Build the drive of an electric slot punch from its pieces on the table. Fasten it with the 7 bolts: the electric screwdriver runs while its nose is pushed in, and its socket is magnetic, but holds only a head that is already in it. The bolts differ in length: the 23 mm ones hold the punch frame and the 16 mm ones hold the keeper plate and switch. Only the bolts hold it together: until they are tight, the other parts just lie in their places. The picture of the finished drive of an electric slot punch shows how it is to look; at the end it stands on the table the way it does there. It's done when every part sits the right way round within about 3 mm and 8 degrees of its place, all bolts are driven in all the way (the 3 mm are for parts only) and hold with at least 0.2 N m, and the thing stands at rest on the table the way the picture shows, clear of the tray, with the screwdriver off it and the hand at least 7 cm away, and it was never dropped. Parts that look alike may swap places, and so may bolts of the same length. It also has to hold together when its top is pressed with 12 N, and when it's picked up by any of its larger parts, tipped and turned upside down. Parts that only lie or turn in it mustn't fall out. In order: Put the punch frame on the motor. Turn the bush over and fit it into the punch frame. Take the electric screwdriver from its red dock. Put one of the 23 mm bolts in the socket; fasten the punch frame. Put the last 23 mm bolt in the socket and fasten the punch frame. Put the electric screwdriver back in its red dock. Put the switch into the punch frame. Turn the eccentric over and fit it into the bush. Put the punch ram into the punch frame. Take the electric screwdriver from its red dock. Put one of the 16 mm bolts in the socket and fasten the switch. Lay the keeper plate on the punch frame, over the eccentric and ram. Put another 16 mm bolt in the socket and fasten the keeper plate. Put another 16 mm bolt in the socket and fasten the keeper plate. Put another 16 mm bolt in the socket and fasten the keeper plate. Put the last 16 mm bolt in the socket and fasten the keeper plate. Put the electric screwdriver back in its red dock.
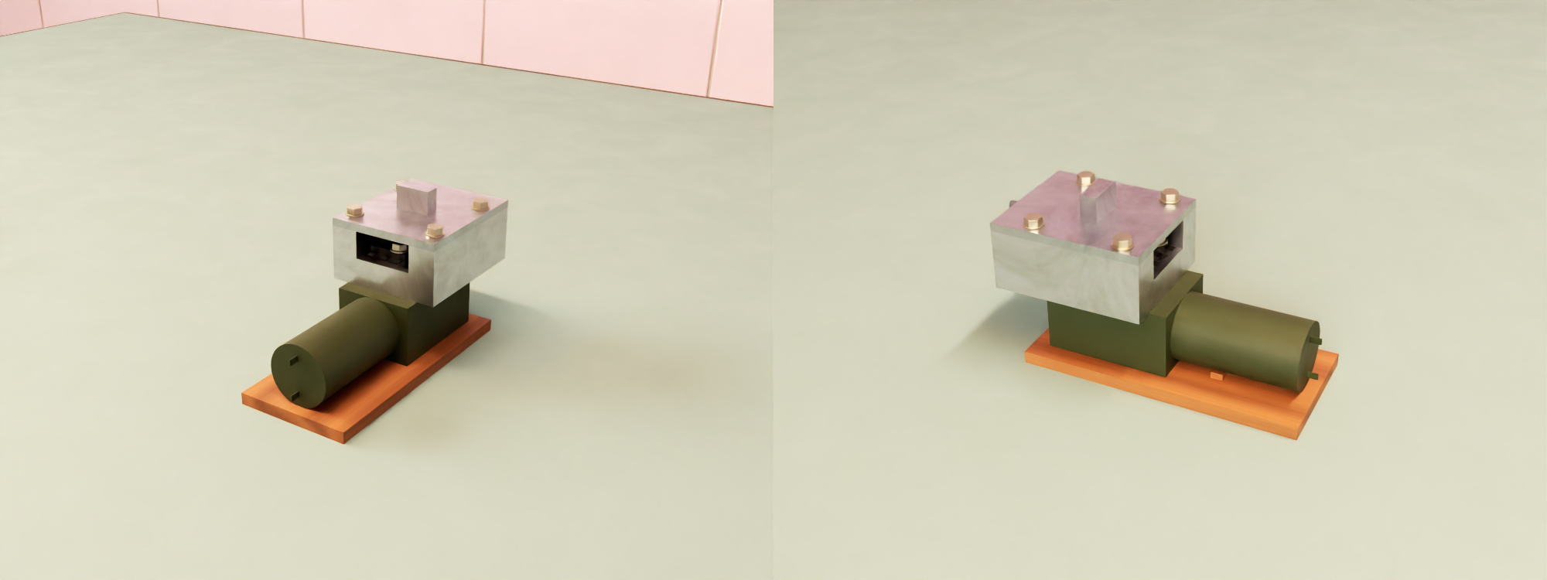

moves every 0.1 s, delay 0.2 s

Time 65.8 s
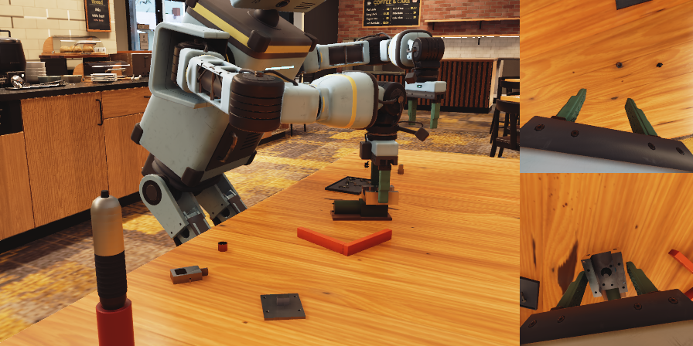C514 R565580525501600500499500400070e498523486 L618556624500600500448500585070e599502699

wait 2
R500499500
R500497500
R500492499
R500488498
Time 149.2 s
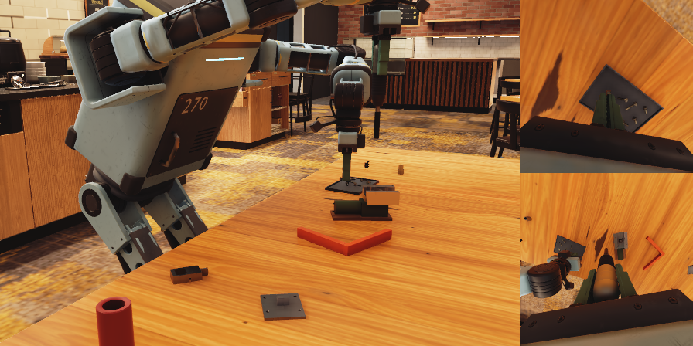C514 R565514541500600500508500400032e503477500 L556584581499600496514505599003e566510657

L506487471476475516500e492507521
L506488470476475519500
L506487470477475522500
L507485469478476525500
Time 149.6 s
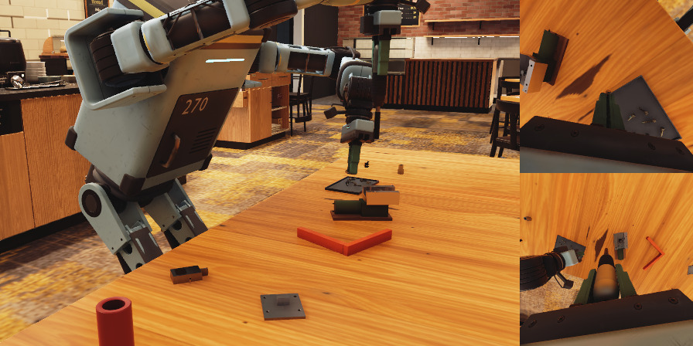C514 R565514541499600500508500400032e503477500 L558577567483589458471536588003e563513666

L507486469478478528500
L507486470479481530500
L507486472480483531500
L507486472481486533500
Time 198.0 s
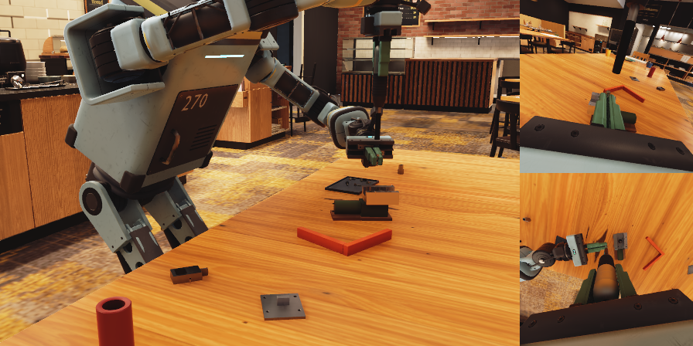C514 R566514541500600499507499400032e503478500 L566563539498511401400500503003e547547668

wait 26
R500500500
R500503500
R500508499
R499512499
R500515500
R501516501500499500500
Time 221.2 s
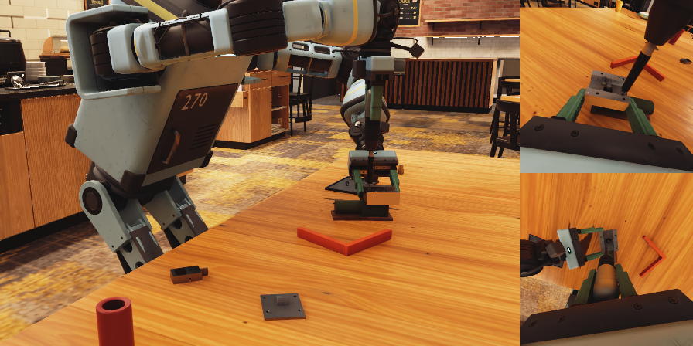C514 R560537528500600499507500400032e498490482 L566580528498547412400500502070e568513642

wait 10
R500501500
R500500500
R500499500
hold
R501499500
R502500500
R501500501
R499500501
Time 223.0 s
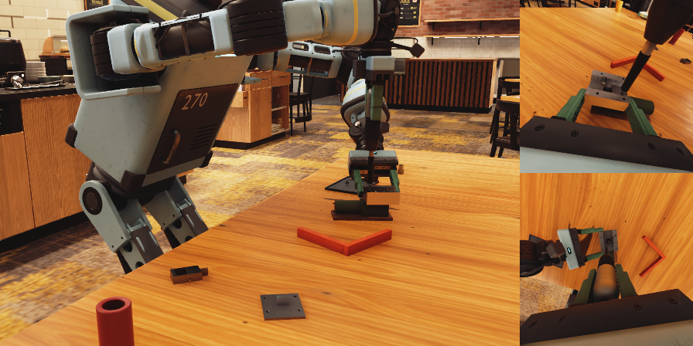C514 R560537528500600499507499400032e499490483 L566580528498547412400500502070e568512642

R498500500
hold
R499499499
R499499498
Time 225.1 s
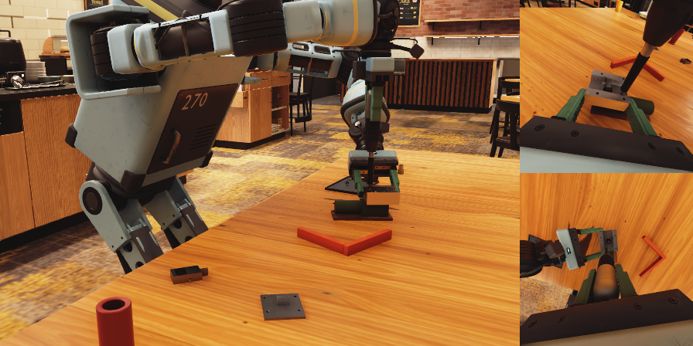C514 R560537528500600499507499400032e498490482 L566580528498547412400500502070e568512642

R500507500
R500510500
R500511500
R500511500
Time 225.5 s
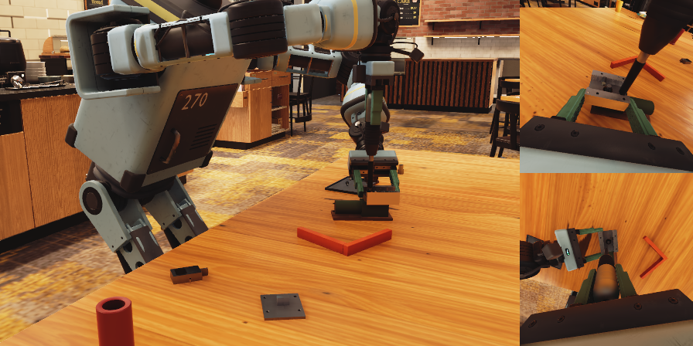C514 R560541528500600499507499400032e498492482 L566580528498547412400500502070e568512642

R500511500
R500507500
R500506500
R500505500
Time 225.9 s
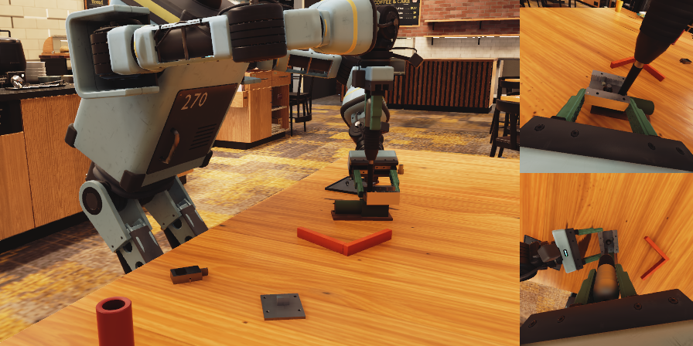C514 R560542528500600499507499400032e498493482 L566580528498547412400500502070e568513642

hold
R500504500
hold
hold
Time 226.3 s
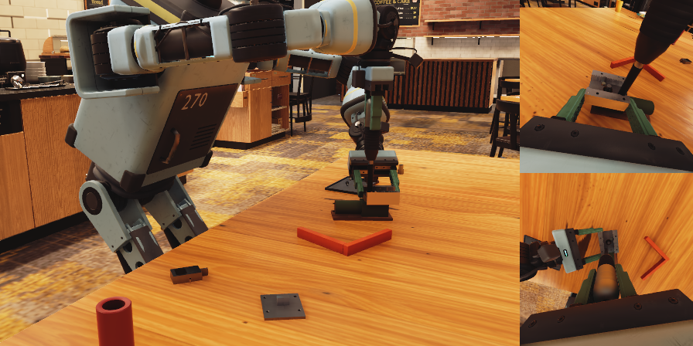C514 R560542528500600499507499400032e499493482 L566580528498547412400500502070e568513642

hold
hold
R500505500
hold
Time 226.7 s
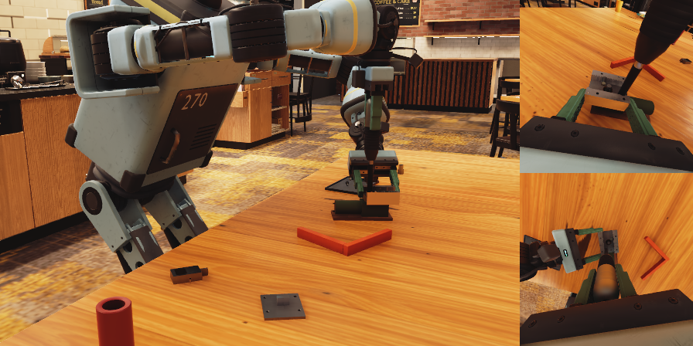C514 R560542528500600499507499400032e499493482 L566580528498547412400500502070e568513642

hold
hold
hold
hold
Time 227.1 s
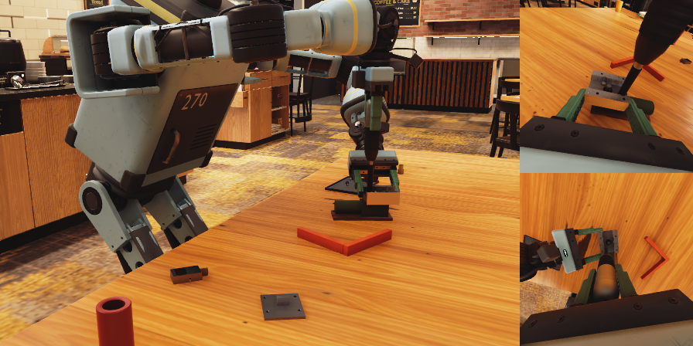C514 R560542528500600499507499400032e499493482 L566580528498547412400500502070e568513642

hold
R500504500
R500505500
hold
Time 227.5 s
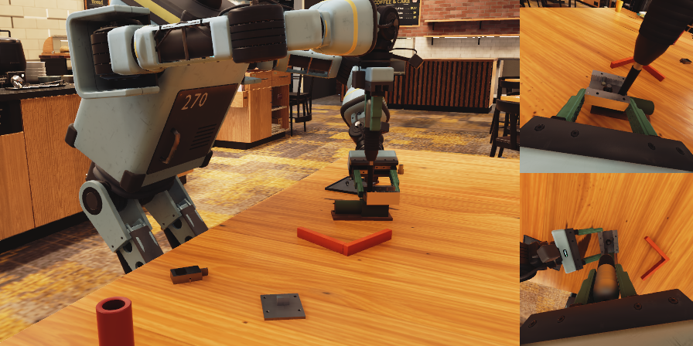C514 R560542528500600499507499400032e499493482 L566580528498547412400500502070e568513642

hold
hold
hold
hold
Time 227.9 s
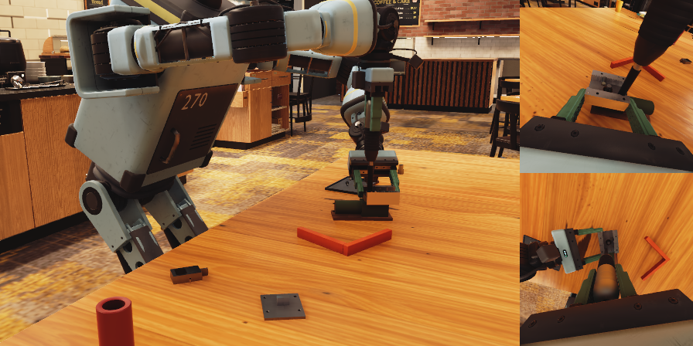C514 R560543528500600499507499400032e499494482 L566580528498547412400500502070e568513642

R500504500
hold
R500505500
hold
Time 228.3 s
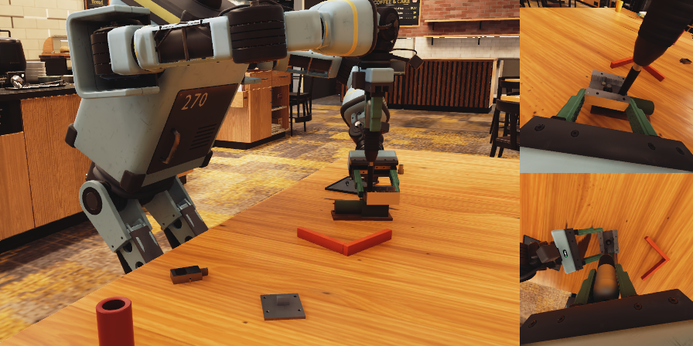C514 R560543528500600499507499400032e499494482 L566580528498547412400500502070e568513642

hold
hold
hold
hold
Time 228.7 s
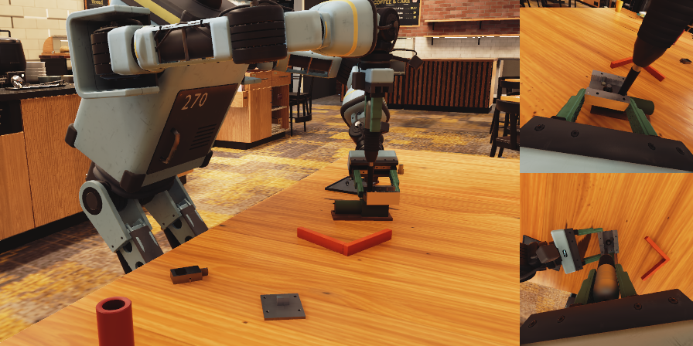C514 R560543528500600499507499400032e499494482 L566580528498547412400500502070e568513642

R500505500
hold
hold
hold
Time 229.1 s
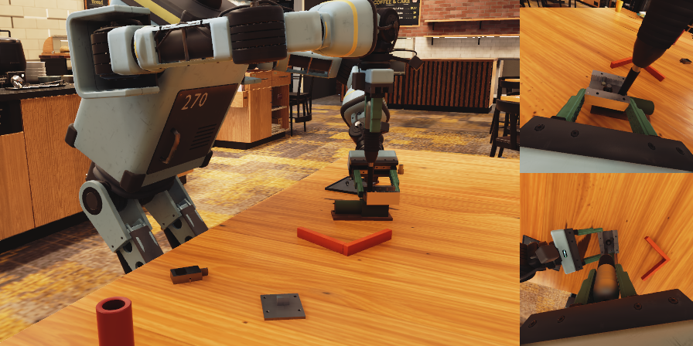C514 R560543528500600499507499400032e499494482 L566580528498547412400500502070e568513642

R500505500
hold
hold
hold
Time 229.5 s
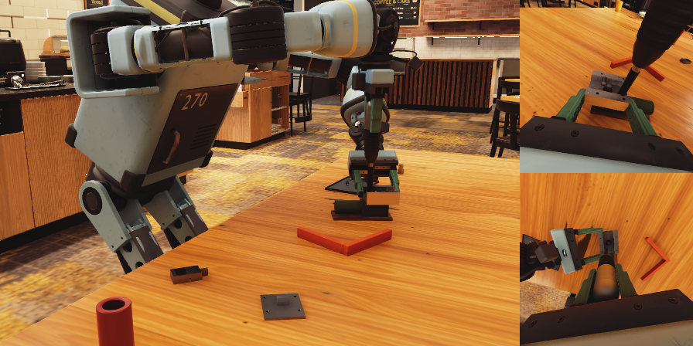C514 R560544528500600499508499400032e499494482 L566580528498547412400500503070e568513642

hold
hold
R500505500
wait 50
R500504500
hold
R499501500
R498497500
R497492500
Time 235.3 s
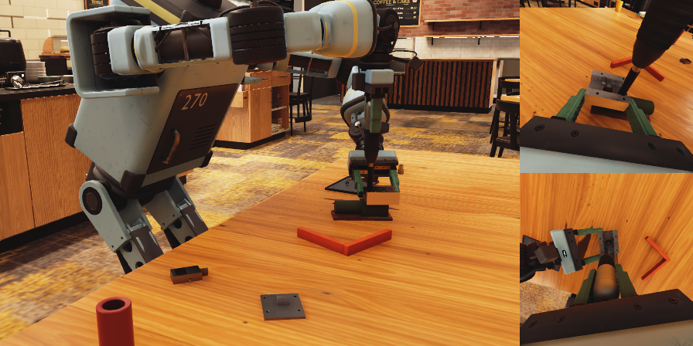C514 R560543528500600499507499400032e498494481 L566580528498547412400500502070e568513642

R497484500
R498472499 L501500500500500500520
R499467498 L501499500
R494471490 L501498504
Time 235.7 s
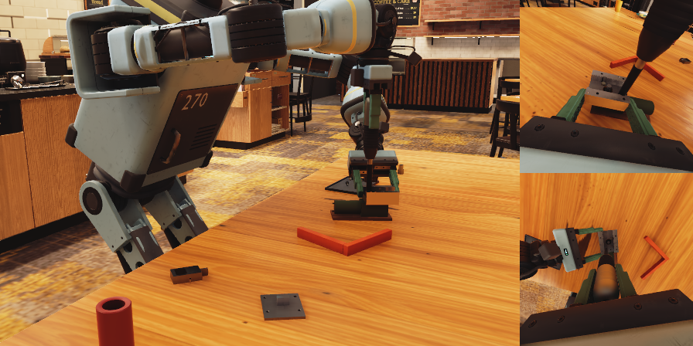C514 R559538527500600499507499400032e498491481 L566580528498547412400500503072e568513642

R485482475e485490479 L500495511
R477491462 L500491521501500499500
R472494455 L503488530502502496500
R470497454 L508490540506505491500
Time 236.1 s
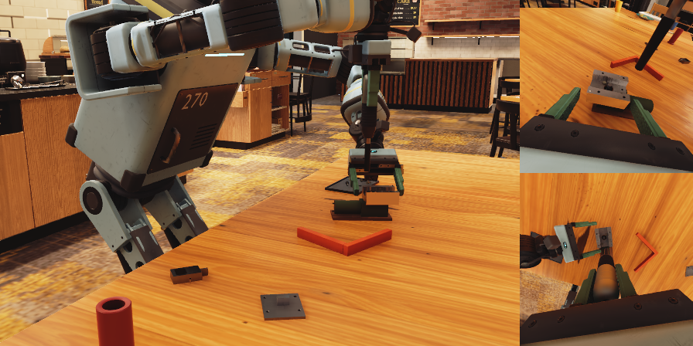C514 R554528520500600499507499400032e491486473 L566578532498547412400501503090e568510647

R472493457e467498467 L516489544510511484500
R472493457 L521490547513515479500
R472494456 L524491548515517477500
R472494455 L523491547516520477500e487480528
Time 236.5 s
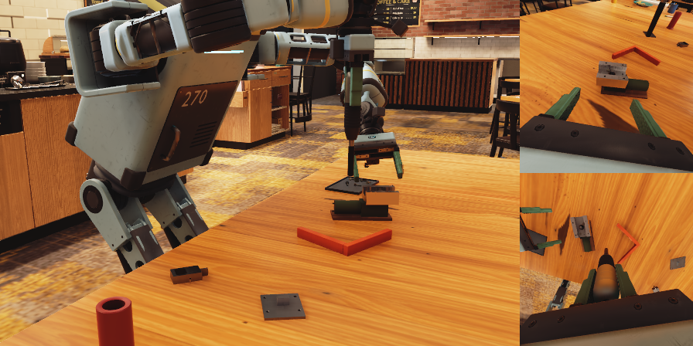C514 R542526500500600499507499400032e476487458 L571573549498556417403518515090e565497660

R472496455 L522494548516521478500e485498533
R473496456 L522494549515522479500e484508533
R471497458 L520495550516523481500e485512530
R472491458e463502486 L523489548516523482500
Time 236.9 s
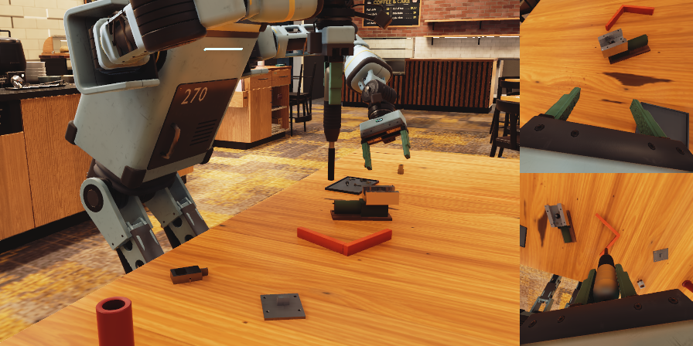C514 R529525480500600500507500400032e459489447 L581570570498574433423542549090e559494674

R471495457 L524490549516524484500e490499515
R472494456e463499490 L525487548515526485500
R470500456 L521493552516527488500
R472492457 L524484549515528488500
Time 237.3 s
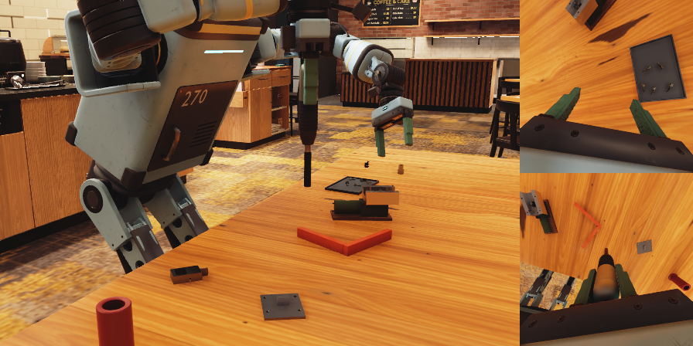C514 R516523462500600500507500400032e443491442 L591567592499588453459543580090e554494682

R472497457 L522489550516528490500
R476494459 L524489548516528492500
R479495464 L525489547516529494500
R484496473 L522489544515527495500
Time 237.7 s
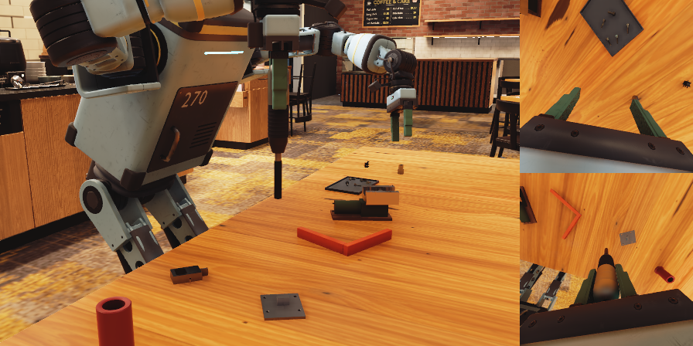C514 R503521442500600500507500400032e430492440 L601561614499597474503526597090e551492685

R490497483 L518490541513524497500
R495497492 L514492534510518498500
L509494521506511499500
L504497510504506500500
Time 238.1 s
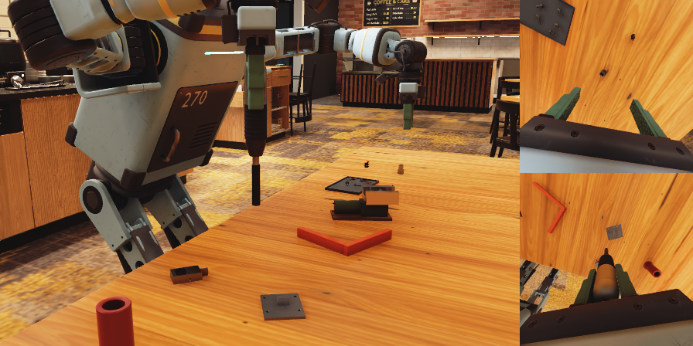C514 R497519432500600500507500400032e426492440 L609558631500600493538507592090e551491685

hold
hold
R500499500
hold
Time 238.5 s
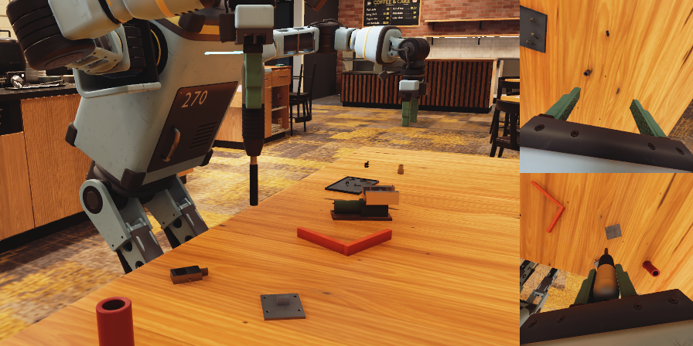C514 R497519432500600499507499400032e426492440 L612556637500600500548500588090e552491685

hold
B500498500
B499494500
B498489500
B497485500
B496480500
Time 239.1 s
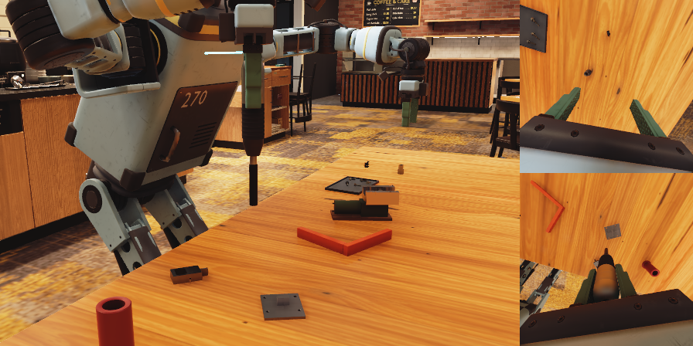C514 R496519431500600499507499400032e424492438 L611556636500600500548500588090e550491683

B495476500
B495473500
B494470500
B494468500
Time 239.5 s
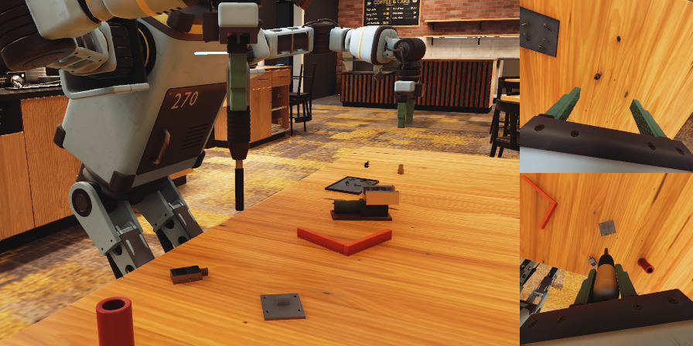C514 R490519423500600499507499400032e418492430 L605556628500600500548500588090e544491675

B493466500
B493464500
B493463500
B493464500
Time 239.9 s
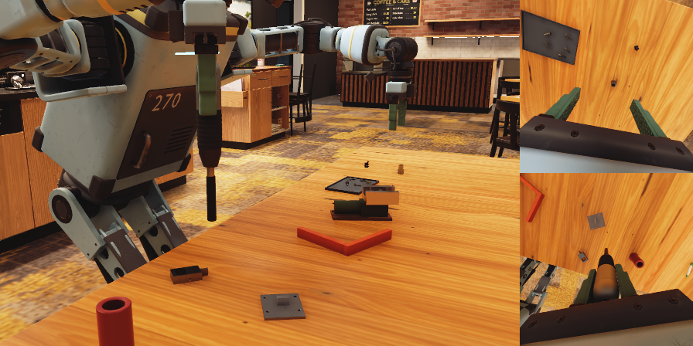C514 R482519413500600499507499400032e411492421 L597556618500600500548500588090e536491666

B493464500
B493465500
B494467500
B494470500
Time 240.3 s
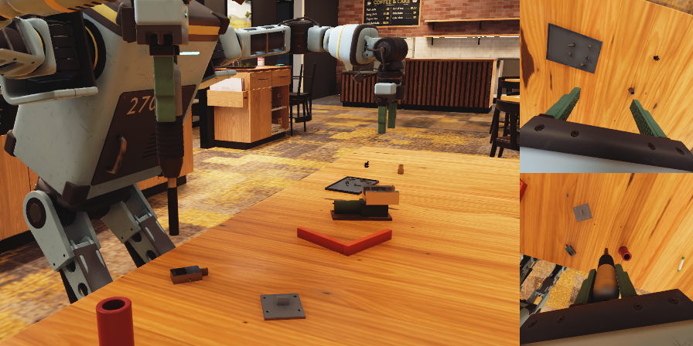C514 R471519400500600499507499400032e400492409 L586556605500600500548500588090e526491653

B495473500
B495476500
B496480500
B497484500
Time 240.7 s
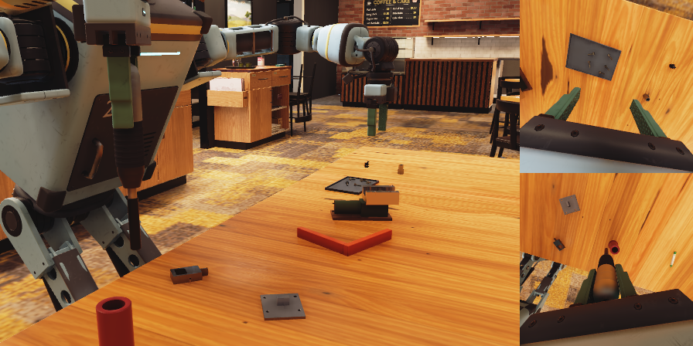C514 R462519389500600499507500400032e391492398 L577556594500600500548500588090e517491643

B498489500
B499494500
hold
hold
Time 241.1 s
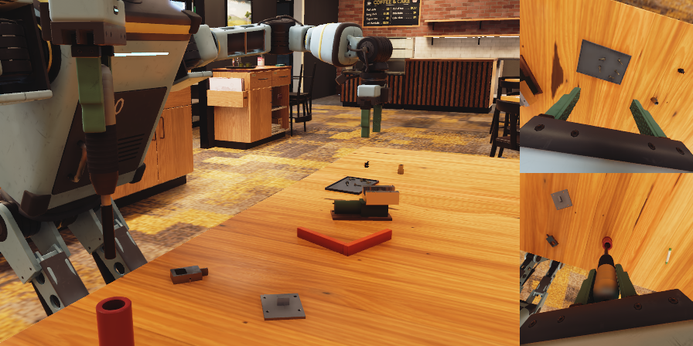C514 R457519383500600500507500400032e386492392 L572556588500600500548500588090e512491636

hold
hold
hold
hold
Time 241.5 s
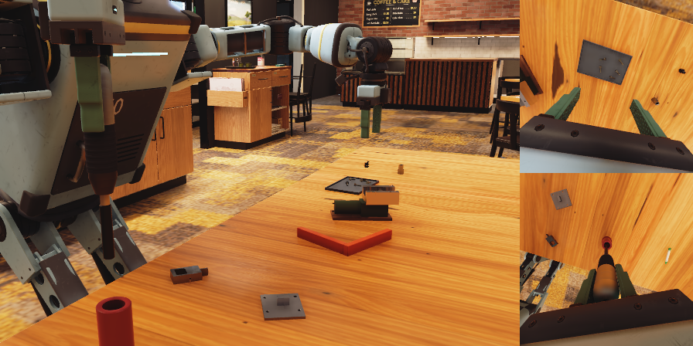C514 R458519383500600499507499400032e386492392 L572556589500600500548500588090e512491636

hold
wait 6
R500500500
R500507500500504500500
R499514499500509500500
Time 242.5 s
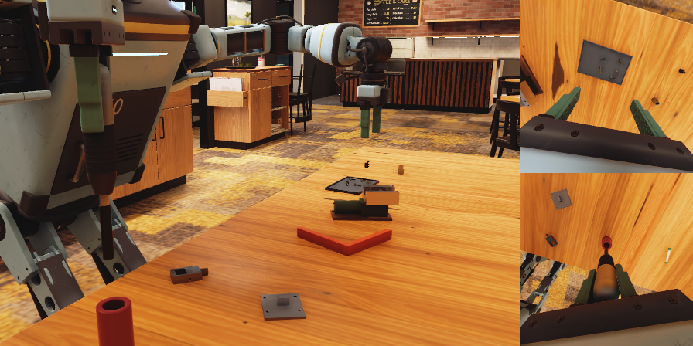C514 R457519383500600499507499400032e386492392 L572556588500600500548500588090e512491636

R498518498500511500500
R498517498500511500500
R499511499500507500500
hold
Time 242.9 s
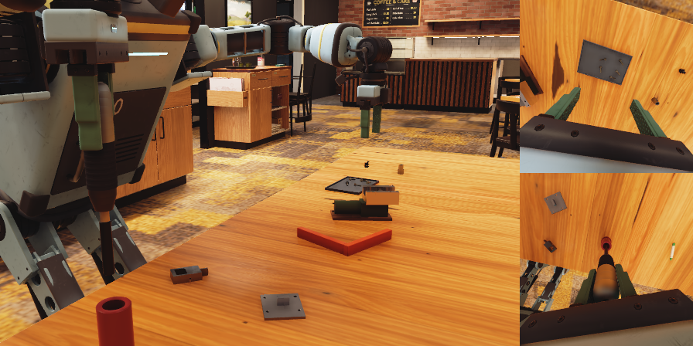C514 R457525383500600499496499400032e385494391 L572556588500600500548500588090e512491636

hold
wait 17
R500500500
R500502501
R500507501
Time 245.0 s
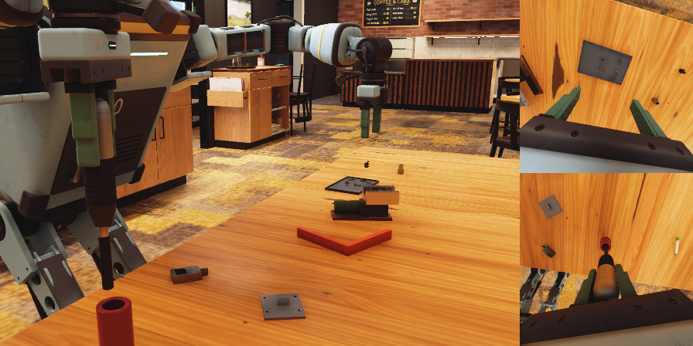C514 R457528382500600499490499400032e384495391 L572556588500600500548500588090e512491636

R500512501
R499517501
R498522501
R499526500
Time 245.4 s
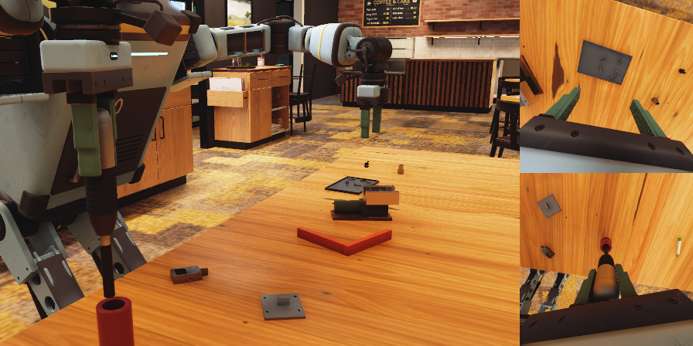C514 R457532383500600499491499400032e383497391 L572556588500600500548500588090e512491636

R501527500
R502524500
R501519501
R500514501
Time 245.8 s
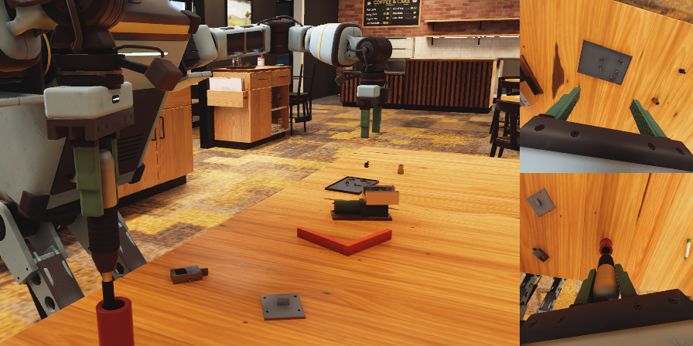C514 R457544383500600499490499400032e381501391 L572556588500600500548500588090e512491636

R500510500
R500508499
R500508500
R500507500e499498500
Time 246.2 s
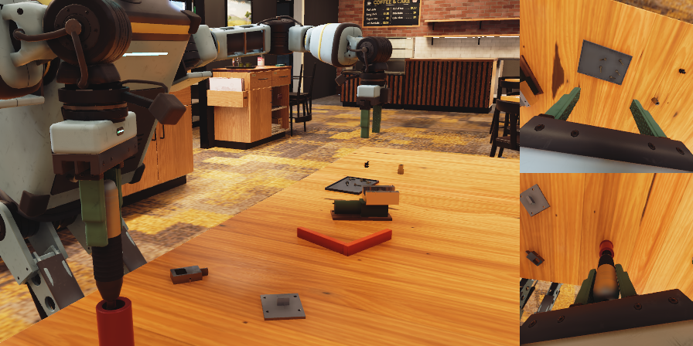C514 R457550383500600499491499400032e381502391 L572556588500600500548500588090e512491636

R499507500
R499508500
R500509500
hold
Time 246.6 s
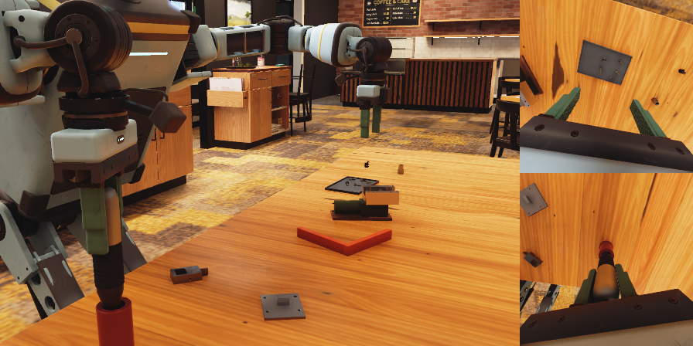C514 R457551383500600499490499400032e381501391 L572556589500600500548500588090e512491636

R500510500501500500500
hold
hold
hold
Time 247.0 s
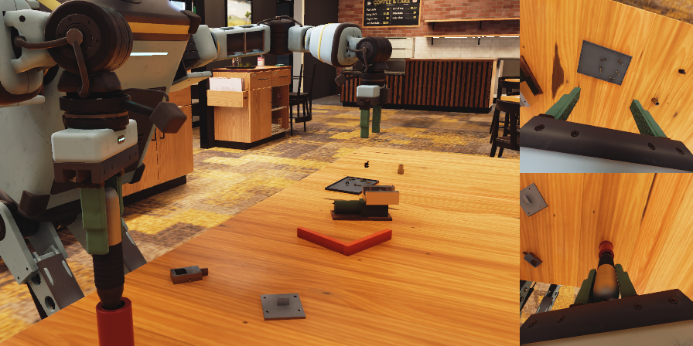C514 R457551383500600499490499400032e381502391 L572556589500600500548500588090e512491636

hold
R499509500
R499508500
R499506500
R499504500
R500502499
R501501499
R502501499
R503502499
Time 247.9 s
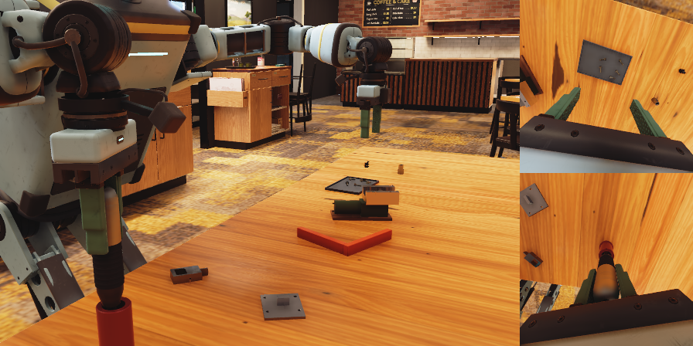C514 R457551383500600500490500400032e381502391 L572556589500600500548500588090e512491636

R502502502
R500500504
R498498504
R496499503
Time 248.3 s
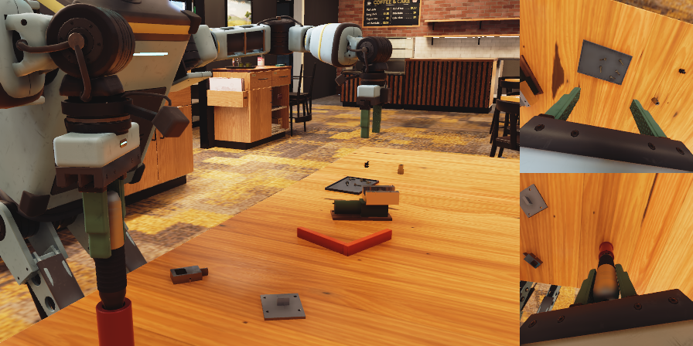C514 R458552383500600499490499400032e381502391 L572556588500600500548500588090e512491636

R495499502
R494500500
R495500498
R496500497
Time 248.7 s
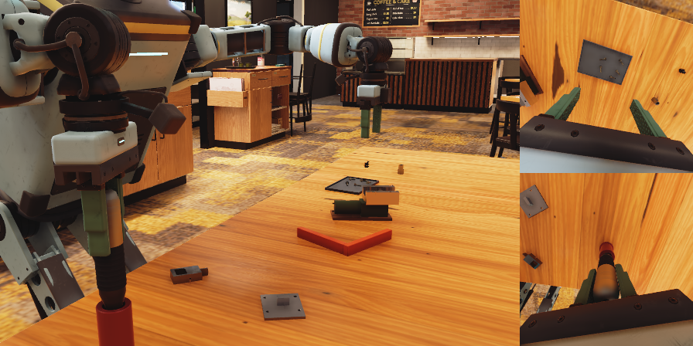C514 R457552383502600498490498400032e380502392 L572556588500600500548500588090e512491636

R498500497
R500501498
R500502499
R499503500
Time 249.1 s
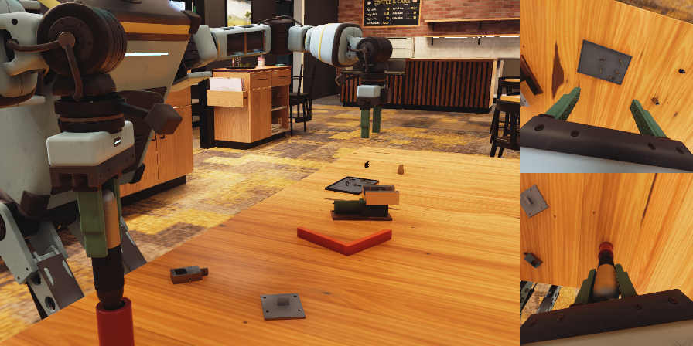C514 R457552382501600500491500400032e380502392 L572556589500600500548500588090e512491636

R499504501
R498504501
hold
hold
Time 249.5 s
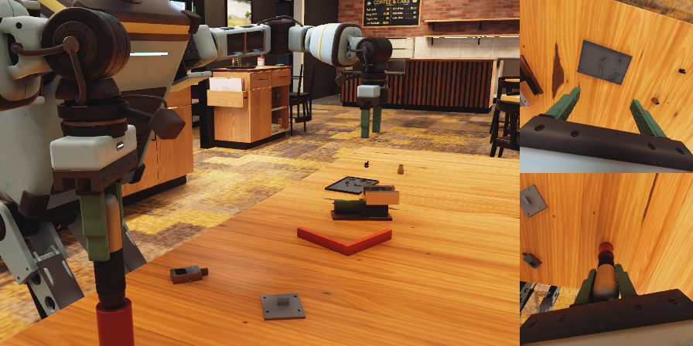C514 R458554382501600499491500400032e380502391 L572556588500600500548500588090e512491636

hold
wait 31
R497502501501500502526 L500500501500499500460
L500501502500496500460
R499501500500500501500 L500502506500489500460
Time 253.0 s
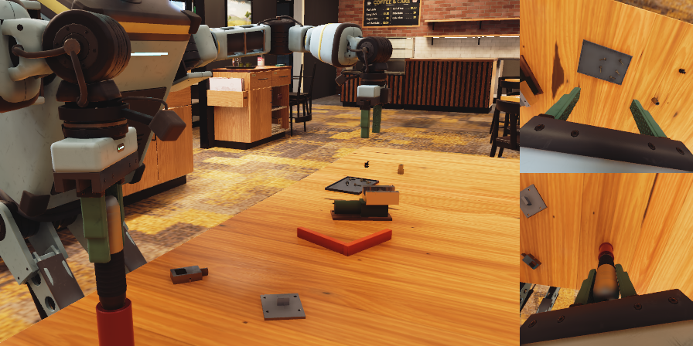C514 R457554383501600500491500400039e380502392 L572556589500600500547500588086e512491636

L502504511500480500469
R500499500 L503505515500471500500
R500498500 L503506518500463500500
R499492501 L502508521500459500500
